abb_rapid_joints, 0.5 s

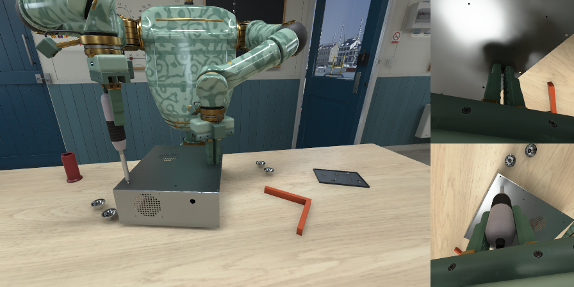R joints 98 32 -96 82 -120 105 -104, 537 -181 269, -3 -1 -100, -85 -52 3, 31. L joints 88 12 -111 84 107 -79 116, 461 32 118, 1 0 -100, -32 95 0, 6. Torso joints 369. Base. Camera 981 -32 364, -93 13 -35, 14 99 -1
T_ROB_R: MoveAbsJ [97.6,31.8,-95.6,82.0,-120.1,105.5,-104.4], vmax, fine, tool0;
T_ROB_R: g_MoveTo 30.8;
T_ROB_L: MoveAbsJ [88.4,12.0,-111.1,84.3,107.1,-78.9,115.9], vmax, fine, tool0;
T_ROB_L: g_MoveTo 6.0;
Set_torso [369.4];
Set_base [0.0,0.0,0.0];

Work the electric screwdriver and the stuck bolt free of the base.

T_ROB_R: MoveAbsJ [97.5,31.6,-95.7,81.7,-120.1,105.3,-104.5], vmax, fine, tool0;
T_ROB_R: g_MoveTo 0.0;
T_ROB_L: MoveAbsJ [87.6,11.9,-111.3,83.8,106.6,-78.4,115.6], vmax, fine, tool0;
T_ROB_L: g_MoveTo 3.2;
